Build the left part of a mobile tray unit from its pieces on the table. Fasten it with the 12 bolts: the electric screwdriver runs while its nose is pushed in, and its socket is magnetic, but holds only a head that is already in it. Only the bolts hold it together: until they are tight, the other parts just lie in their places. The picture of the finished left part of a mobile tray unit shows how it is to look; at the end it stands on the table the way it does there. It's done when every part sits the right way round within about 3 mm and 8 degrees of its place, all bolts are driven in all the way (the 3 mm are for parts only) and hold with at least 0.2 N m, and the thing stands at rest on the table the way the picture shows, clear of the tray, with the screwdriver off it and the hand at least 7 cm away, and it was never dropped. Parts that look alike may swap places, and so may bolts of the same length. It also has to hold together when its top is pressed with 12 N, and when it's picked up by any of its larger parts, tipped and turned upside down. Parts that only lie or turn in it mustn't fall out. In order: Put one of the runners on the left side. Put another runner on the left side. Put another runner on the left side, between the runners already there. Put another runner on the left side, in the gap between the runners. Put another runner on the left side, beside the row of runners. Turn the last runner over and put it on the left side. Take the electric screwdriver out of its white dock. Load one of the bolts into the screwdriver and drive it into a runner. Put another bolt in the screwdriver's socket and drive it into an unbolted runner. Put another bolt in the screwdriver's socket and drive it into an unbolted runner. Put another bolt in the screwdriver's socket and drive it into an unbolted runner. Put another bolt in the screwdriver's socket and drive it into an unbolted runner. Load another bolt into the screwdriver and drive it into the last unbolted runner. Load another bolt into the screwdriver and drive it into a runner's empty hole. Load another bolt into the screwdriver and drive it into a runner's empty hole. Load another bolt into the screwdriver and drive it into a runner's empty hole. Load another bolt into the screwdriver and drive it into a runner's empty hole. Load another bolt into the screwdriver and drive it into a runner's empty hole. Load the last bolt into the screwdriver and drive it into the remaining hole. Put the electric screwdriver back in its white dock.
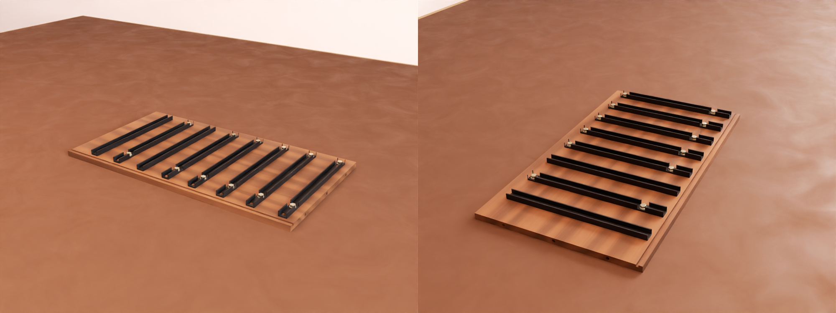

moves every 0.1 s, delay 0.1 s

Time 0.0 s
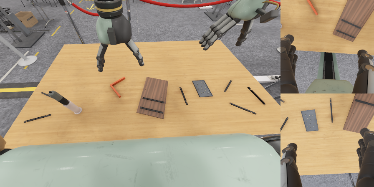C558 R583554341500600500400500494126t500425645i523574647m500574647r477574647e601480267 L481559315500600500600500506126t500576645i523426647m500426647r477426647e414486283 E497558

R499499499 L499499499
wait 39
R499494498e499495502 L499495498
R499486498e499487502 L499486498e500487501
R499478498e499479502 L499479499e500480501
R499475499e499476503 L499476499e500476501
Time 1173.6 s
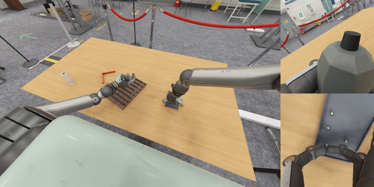C555 R554655332500599513600499504000t500492628i523591638m500506630r477593637e601542284 L485623373568504573561551440000t500504640i523533549m500518574r477533549e377596278 E520555

R501492499i500497502r500497502 L505502494505500504500i495455472m505471447r505453471
Ri500497502r500494504 L503499496503500503500i495455472m505471447r505453471
Ri500498501 L502495497502501501500i495455472m505471447r505453471
R500499499r500497502 L501493497i495455472m505471447r505453471
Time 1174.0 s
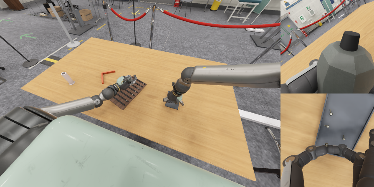C555 R554653332500599513600500504000t500492628i523587641m500506630r477588640e602539283 L487624371568504573558558443000t500504640i523533549m500518574r477533549e378598277 E520555

Ri500499500r500499501 L501495498501500501500i495455472m505471447r505453471
Ri500498501 Li495455472m505471447r505453471
Ri500497501r500500499 Li495455472m505471447r505453471
Ri500497502r500503498 Li495455472m505471447r505453471
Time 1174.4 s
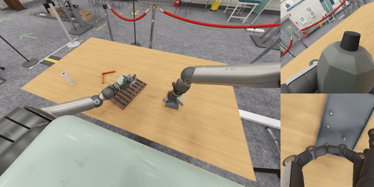C555 R554653332500599513600500504000t500492628i523585642m500506630r477586642e602539283 L488623371568503573558559444000t500504640i523533549m500518574r477533549e378598277 E520555

Ri500497501r500502499 Li495455472m505471447r505453471
Rr500498501 Li495455472m505471447r505453471
Rr500499500 Li495455472m505471447r505453471
Rr500501499 Li495455472m505471447r505453471
Rr500499500 Li495455472m505471447r505453471
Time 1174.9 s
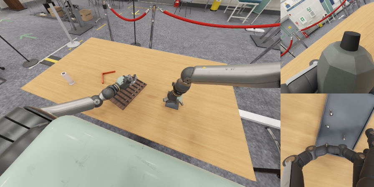C555 R554653332500599513600500504000t500492628i523582643m500506630r477586642e602539283 L488623371568503573558559444000t500504640i523533549m500518574r477533549e378598277 E520555

Rr500497502 Li495455472m505471447r505453471
Li495455472m505471447r505453471
Rr500497501 Li495455472m505471447r505453471
Rr500499500 Li495455472m505471447r505453471
Rr500499500 Li495455472m505471447r505453471
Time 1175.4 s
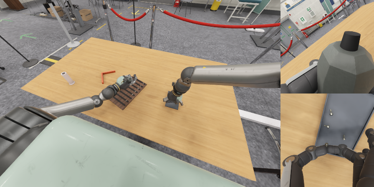C555 R554653332500599513600500504000t500492628i523582643m500506630r477583643e602539283 L488623371568503573558559444000t500504640i523533549m500518574r477533549e378598277 E520555

Rr500499500 Li495455472m505471447r505453471
Li495455472m505471447r505453471
Li495455472m505471447r505453471
Li495455472m505471447r505453471
Li495455472m505471447r505453471
Li495455472m505471447r505453471
Li495455472m505471447r505453471
Li495455472m505471447r505453471
Li495455472m505471447r505453471
Li495455472m505471447r505453471
Li495455472m505471447r505453471
Li495455472m505471447r505453471
Li495455472m505471447r505453471
Li495455472m505471447r505453471
Li495455472m505471447r505453471
Li495455472m505471447r505453471
Li495455472m505471447r505453471
Li495455472m505471447r505453471
Li495455472m505471447r505453471
Li495455472m505471447r505453471
Li495455472m505471447r505453471
Li495455472m505471447r505453471
Li495455472m505471447r505453471
Li495455472m505471447r505453471
Li495455472m505471447r505453471
Li495455472m505471447r505453471
Li495455472m505471447r505453471
Li495455472m505471447r505453471
Li495455472m505471447r505453471
Li495455472m505471447r505453471
Li495455472m505471447r505453471
Li495455472m505471447r505453471
Li495455472m505471447r505453471
Li495455472m505471447r505453471
Li495455472m505471447r505453471
Li495455472m505471447r505453471
Li495455472m505471447r505453471
Li495455472m505471447r505453471
Li495455472m505471447r505453471
Li495455472m505471447r505453471
Li495455472m505471447r505453471
Li495455472m505471447r505453471
Li495455472m505471447r505453471
Li495455472m505471447r505453471
Li495455472m505471447r505453471
Li495455472m505471447r505453471
Li495455472m505471447r505453471
Li495455472m505471447r505453471
Li495455472m505471447r505453471
Li495455472m505471447r505453471
Li495455472m505471447r505453471
Li495455472m505471447r505453471
Li495455472m505471447r505453471
Li495455472m505471447r505453471
Li495455472m505471447r505453471
Li495455472m505471447r505453471
Li495455472m505471447r505453471
L501497498i495455472m505471447r505453471
L502494496500500501500i495455472m505471447r505453471
L504489493501501502500i495455472m505471447r505453471
L511485484504503503500i495455472m505471447r505453471
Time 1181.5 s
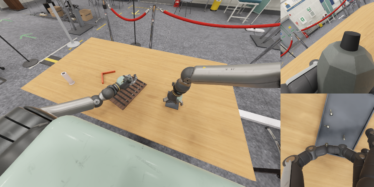C555 R554653332500599513600500504000t500492628i523582643m500506630r477582643e602539283 L488621370568503573558560444000t500504640i523533549m500518574r477533549e378598277 E520555

R500498499500501500500 L519483473506505504500i495455472m505471447r505453471
R499494499500504500500 L529485460509507505500i495455472m505471447r505453471
R497488500500509500500 L536487451512509506500i495455472m505471447r505453471
R494481500500516500500 L540491446514510507500i495455472m505471447r505453471e509514496
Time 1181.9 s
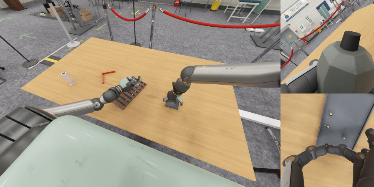C555 R554651332501599512600499499000t500492628i523582643m500506630r477582643e602539283 L498615357574499567549569447000t500504640i523533549m500518574r477533549e378597276 E520555

R492474500500522499500 L540494445514511508500i495455472m505471447r505453471
R490471500500527499500 L538498447514511508500i495455472m505471447r505453471
R488471501500532499500 L538502446515511508500i495455472m505471447r505453471
R487476501500533499500 L537506447515511508500i495455472m505471447r505453471
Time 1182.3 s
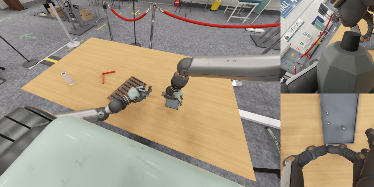C555 R550640333506599511593499464000t500492628i523582643m500506630r477582643e599535285 L515614334584495554533584457000t500504640i523533549m500518574r477533549e382604274 E520555

R486479502500533499500e477487509 L536510448515512508500i495455472m505471447r505453471
R485482501500533499500e473482508 L534515449515512509500i495455472m505471447r505453471
R486484501500534499500e472481507 L532518450516512509500i495455472m505471447r505453471
R487487500500533499500e473483505 L531521451515511509500i495455472m505471447r505453471
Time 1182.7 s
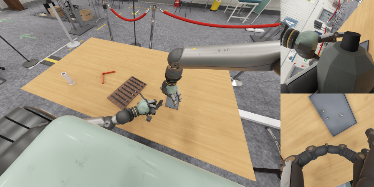C555 R544632334512599507565498424000t500492628i523582643m500506630r477582643e589529288 L531619312592494538517595474000t500504640i523533549m500518574r477533549e389613270 E520555

R487487501501533499500e475487505 L530521453515511508500i495455472m505471447r505453471
R486489501500533499500e475491504 L526521459513510508500i495455472m505471447r505453471
R486490501500533500500e477494504 L521517467511509507500i495455472m505471447r505453471
R486492500500533499500e478495504 L515513476508507505500i495455472m505471447r505453471
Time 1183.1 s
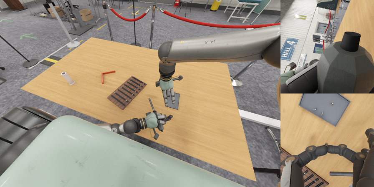C555 R538626335515599501520498402000t500492628i523582643m500506630r477582643e578523290 L543628293597498523504600493000t500504640i523533549m500518574r477533549e397619269 E520555

R487493500500533499500e480496504 L509507485505504503500i495455472m505471447r505453471
R487495499500533499500e481497503 L504504492502502502500i495455472m505471447r505453471
R486496499501533499500e483500502 L502501497501501502500i495455472m505471447r505453471
R487497500501532499500 L500499499i495455472m505471447r505453471
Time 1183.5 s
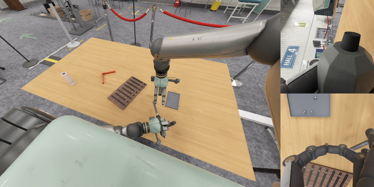C555 R532625335515599493470498405000t500492628i523582643m500506630r477582643e569522292 L546632287598499518501600500000t500504640i523533549m500518574r477533549e400622269 E520555

R487500500500533500500e487505503 Li495455472m505471447r505453471
R486503499500534500500 Li495455472m505471447r505453471
R487504499500533499500e492510504 Li495455472m505471447r505453471
R487509498500533500500e492511504 Li495455472m505471447r505453471
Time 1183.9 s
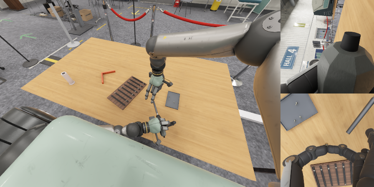C555 R526625335511599487428499431000t500492628i523582643m500506630r477582643e564523293 L546632287598500518500600500000t500504640i523533549m500518574r477533549e400621269 E520555

R487513498501532500500 Li495455472m505471447r505453471
R489515495501529499500 Li495455472m505471447r505453471
R493514491500524500500 Li495455472m505471447r505453471
R496511489500517500500 Li495455472m505471447r505453471
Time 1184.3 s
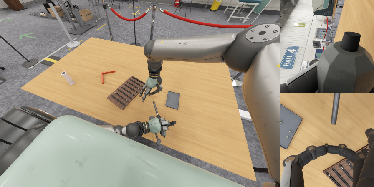C555 R520630333505599484405500470000t500492628i523582643m500506630r477582643e563529294 L546631287598500518500600500000t500504640i523533549m500518574r477533549e400621269 E520555

R499507488500510500500m500496498 Li495455472m505471447r505453471
R500503488500505500500 Li495455472m505471447r505453471
R501500490 Li495455472m505471447r505453471
R502499494 Li495455472m505471447r505453471
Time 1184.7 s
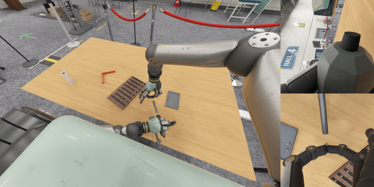C555 R519633329503599483401500484000t500492628i523582643m500506630r477582643e567533295 L546631287598500518500600500000t500504640i523533549m500518574r477533549e400621269 E520555

Li495455472m505471447r505453471
Li495455472m505471447r505453471
Li495455472m505471447r505453471
Li495455472m505471447r505453471
Li495455472m505471447r505453471
Li495455472m505471447r505453471
Li495455472m505471447r505453471
Li495455472m505471447r505453471
Li495455472m505471447r505453471
Li495455472m505471447r505453471
Li495455472m505471447r505453471
Li495455472m505471447r505453471
Li495455472m505471447r505453471
Li495455472m505471447r505453471
Li495455472m505471447r505453471
Li495455472m505471447r505453471
Li495455472m505471447r505453471
Li495455472m505471447r505453471
Li495455472m505471447r505453471
Li495455472m505471447r505453471
Li495455472m505471447r505453471
Li495455472m505471447r505453471
Li495455472m505471447r505453471
Li495455472m505471447r505453471
Li495455472m505471447r505453471
Li495455472m505471447r505453471
Li495455472m505471447r505453471
Li495455472m505471447r505453471
Li495455472m505471447r505453471
Li495455472m505471447r505453471
Li495455472m505471447r505453471
Li495455472m505471447r505453471
Li495455472m505471447r505453471
Li495455472m505471447r505453471
Li495455472m505471447r505453471
Li495455472m505471447r505453471
Li495455472m505471447r505453471
Li495455472m505471447r505453471
Li495455472m505471447r505453471
Li495455472m505471447r505453471
Li495455472m505471447r505453471
Li495455472m505471447r505453471
Li495455472m505471447r505453471
Li495455472m505471447r505453471
Li495455472m505471447r505453471
R501499498500501502500i500501500r500501500 Li495455472m505471447r505453471
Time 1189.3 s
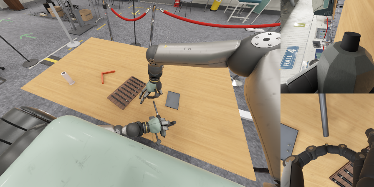C555 R519633328503598483401500483000t500492628i523582643m500506630r477582643e568533295 L546631287598500518500600500000t500504640i523533549m500518574r477533549e400621269 E520555

R502499497499501505500 Li495455472m505471447r505453471
R502499496498502510500t500502499i500502499r500502499 Li495455472m505471447r505453471
R502498496497503513500 Li495455472m505471447r505453471
R503498495496504514500i500502499m500497498r500502499 Li495455472m505471447r505453471
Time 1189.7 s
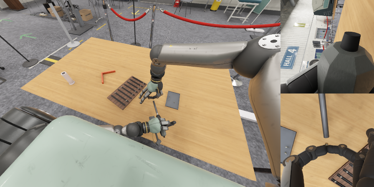C555 R520633327495598481401492485000t500492628i523583643m500506630r477583643e574535294 L546631287598500518500600500000t500504640i523533549m500518574r477533549e400621269 E520555

R502498494495504515500e530511493 Li495455472m505471447r505453471
R502499495496504513500 Li495455472m505471447r505453471
R501499496498503510500i500501499r500501500 Li495455472m505471447r505453471
R501500496499501506500 Li495455472m505471447r505453471
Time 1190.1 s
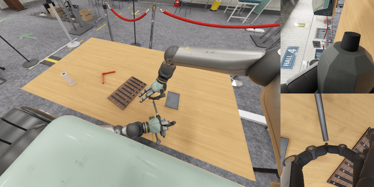C555 R520634326474594476404472492000t500492629i523585642m500506630r477585641e587540291 L546632287598500518500600500000t500504640i523533549m500518574r477533549e400621269 E520555

R501500496 Li495455472m505471447r505453471
R500500496 Li495455472m505471447r505453471
R500501496i500501500r500501499 Li495455472m505471447r505453471
R500502497 Li495455472m505471447r505453471
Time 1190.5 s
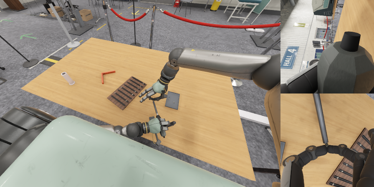C555 R520634325469592476406466493000t500492629i523586641m500506630r477586641e590542290 L546632287598500518500600500000t500504640i523533549m500518574r477533549e400622269 E520555

R501502497501500500500r500500499 Li495455472m505471447r505453471
R501502497504500501500 L501501500500500505500i495455472m505471447r505453471
R501501497506500501500 L501504500499500510500i495455472m505471447r505453471
R501499497508500501500 L500507500498501515500i495455472m505471447r505453471
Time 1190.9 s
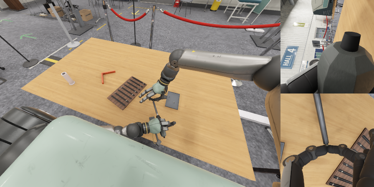C555 R520635324468592478406466492000t500492628i523587641m500506630r477586641e592543289 L546633287598502518498600500000t500504640i523533549m500518574r477533549e400622269 E520555

R501498497510500502500 L499509500497501518500i495455472m505471447r505453471
R500498497508500501500 L499510500497500519500i495455472m505471447r505453471e505500518
L499510499497501520500i495455472m505471447r505453471
L498510499497501520500i495455472m505471447r505453471
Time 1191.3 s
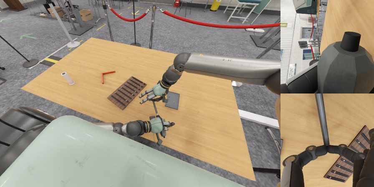C555 R520634324467594489407465488000t500492629i523587641m500507630r477586640e598543286 L546637287595526518475597496000t500504640i523533549m500518574r477533549e401621273 E520555

Rm500496498 L497510498497501520500i495455472m505471447r505453471
L496509497496501520500i495455472m505471447r505453471
L495509497496501520500i495455472m505471447r505453471
L495509497497501519500i495455472m505471447r505453471
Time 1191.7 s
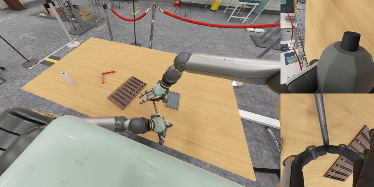C555 R520634324467594490407466488000t500492629i523587641m500506630r477586640e598542286 L544642287584552516449585491000t500504640i523533549m500518574r477533549e406621281 E520555

L495509496497501519500i495455472m505471447r505453471e536494541
R501499499 L495508496497501518500i495455472m505471447r505453471e546488549
L494508497497501517500i495455472m505471447r505453471e556483553
L493509499498501517500i495455472m505471447r505453471e560479550
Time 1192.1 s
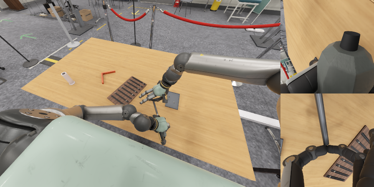C555 R520635324467594490407466488000t500492629i523587641m500506630r477586640e598543286 L542646286569571512430570488000t500504640i523533549m500518574r477533549e420619296 E520555

L494507501499500513500i495455472m505471447r505453471e546482535
R499499500 Li495455472m505471447r505453471
R498499502 L498501500500500504500i495455472m505471447r505453471
R498498506 Li495455472m505471447r505453471
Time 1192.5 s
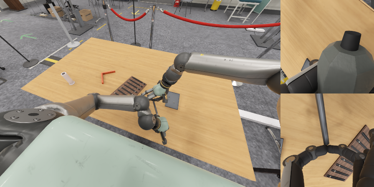C555 R519634324467594490407466488000t500492629i523587641m500506630r477586640e598543286 L539649285557581511420559486000t500504640i523533549m500518574r477533549e435613309 E520555

R499499509 Li495455472m505471447r505453471
R499499509t500502499 Li495455472m505471447r505453471
R498499506 Li495455472m505471447r505453471
Li495455472m505471447r505453471
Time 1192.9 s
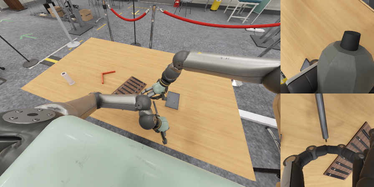C555 R519634328467594489407466488000t500493628i523587641m500505629r477586640e596542287 L539649286556582511419557487000t500504640i523533549m500518574r477533549e437612310 E520555

Li495455472m505471447r505453471
Li495455472m505471447r505453471
Li495455472m505471447r505453471
L499499499500500500500i495455472m505471447r505453471
Li495455472m505471447r505453471
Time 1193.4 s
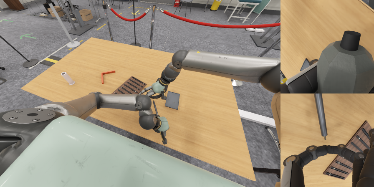C555 R519634328467594490407466488000t500493628i523587641m500505629r477586640e595542288 L539649286556582511419557487000t500504640i523533549m500518574r477533549e437612310 E520555

Li495455472m505471447r505453471
L500499499i495455472m505471447r505453471
Li495455472m505471447r505453471
Li495455472m505471447r505453471
Li495455472m505471447r505453471
Li495455472m505471447r505453471
Li495455472m505471447r505453471
Li495455472m505471447r505453471
Li495455472m505471447r505453471
Li495455472m505471447r505453471
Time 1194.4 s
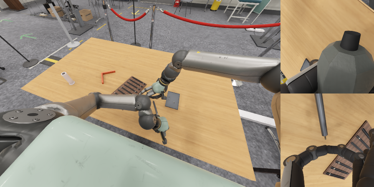C555 R519634328467594490407466488000t500493628i523587641m500505629r477586640e595542287 L539649286556582511419557486000t500504640i523533549m500518574r477533549e436612310 E520555

Li495455472m505471447r505453471
Li495455472m505471447r505453471
Li495455472m505471447r505453471
Li495455472m505471447r505453471
Li495455472m505471447r505453471
Li495455472m505471447r505453471
Li495455472m505471447r505453471
Li495455472m505471447r505453471
Li495455472m505471447r505453471
Li495455472m505471447r505453471
Li495455472m505471447r505453471
Li495455472m505471447r505453471
Li495455472m505471447r505453471
Li495455472m505471447r505453471
Li495455472m505471447r505453471
Li495455472m505471447r505453471
Li495455472m505471447r505453471
Li495455472m505471447r505453471
Li495455472m505471447r505453471
Li495455472m505471447r505453471
Li495455472m505471447r505453471
Li495455472m505471447r505453471
Li495455472m505471447r505453471
Li495455472m505471447r505453471
Li495455472m505471447r505453471
Li495455472m505471447r505453471
Li495455472m505471447r505453471
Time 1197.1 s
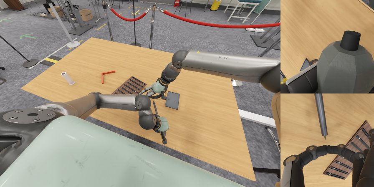C555 R519634328467594490407466488000t500493628i523587641m500505629r477586640e595542287 L539649286556582511419557486000t500504640i523533549m500518574r477533549e436612310 E520555

Li495455472m505471447r505453471
Li495455472m505471447r505453471
Li495455472m505471447r505453471
Li495455472m505471447r505453471
Li495455472m505471447r505453471
Li495455472m505471447r505453471
Li495455472m505471447r505453471
Li495455472m505471447r505453471
Li495455472m505471447r505453471
Li495455472m505471447r505453471
Li495455472m505471447r505453471
Li495455472m505471447r505453471
Li495455472m505471447r505453471
Li495455472m505471447r505453471
Li495455472m505471447r505453471
Li495455472m505471447r505453471
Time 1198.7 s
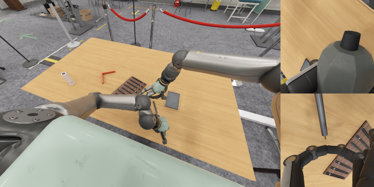C555 R519634328467594490407466488000t500493628i523587641m500505629r477586640e595542287 L539649286556582511419557486000t500504640i523533549m500518574r477533549e436612310 E520555

Li495455472m505471447r505453471
Li495455472m505471447r505453471
Li495455472m505471447r505453471
Li495455472m505471447r505453471
Li495455472m505471447r505453471
Li495455472m505471447r505453471
Li495455472m505471447r505453471
Li495455472m505471447r505453471
Li495455472m505471447r505453471
Li495455472m505471447r505453471
Li495455472m505471447r505453471
Li495455472m505471447r505453471
Li495455472m505471447r505453471
Li495455472m505471447r505453471
Li495455472m505471447r505453471
Li495455472m505471447r505453471
